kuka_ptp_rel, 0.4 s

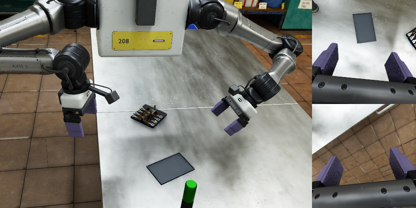R joints 79 56 -77 129 87 -90 4, 408 -210 305, 5 11 -99, 93 -37 1, 94. L joints 0 69 -18 133 -85 59 -48, 327 245 208, 6 -70 -71, -100 -8 0, 94. Torso joints 378. Base. Camera 1110 -201 867, -79 21 -58, 20 98 9

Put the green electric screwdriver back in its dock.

R: PTP_REL {A1 -1.26, A2 6.97, A3 1.36, A4 3.17, A5 1.44, A6 1.95, A7 -6.76}
